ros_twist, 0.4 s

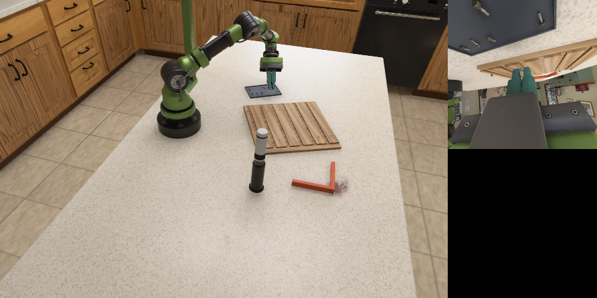R 302 307 62, 22 -71 -67, 96 30 0, 6. Camera 465 -930 772, -22 72 -66, 95 30 1

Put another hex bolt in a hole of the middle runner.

twist: {linear: {x: 0.107, y: -0.180, z: 0.027}, angular: {x: 0.74, y: 0.13, z: -0.45}}
gripper: {position: 0.000}
